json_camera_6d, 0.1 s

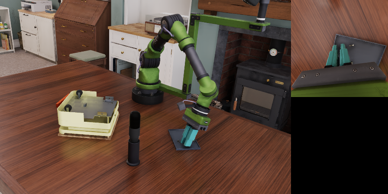R 157 172 1075, -35 91 20, -51 -37 77, 11. Camera 1362, 5 -92 -40
{"arm": {"position": [0.157, 0.172, 1.075], "rotation": [-0.781, -0.172, -0.601, -0.514, -0.369, 0.774], "gripper": 0.011}}

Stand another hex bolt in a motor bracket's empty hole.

{"arm": {"position": [0.157, 0.175, 1.076], "rotation": [-0.781, -0.172, -0.600, -0.514, -0.369, 0.774], "gripper": 0.011}}
